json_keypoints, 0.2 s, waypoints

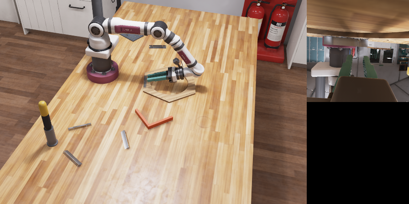R 270 -34 57, -95 -21 -24, 21 -98 2, 22. Camera 603 -1361 1107, -17 73 -66, 97 25 2
{"arm": {"points": [383.9, -8.4, 85.2, 265.6, -13.0, 56.2, 274.5, -54.1, 56.9]}}

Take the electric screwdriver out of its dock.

{"arm": {"points": [383.7, -8.6, 85.1, 265.5, -13.0, 56.1, 274.3, -54.1, 56.8]}}
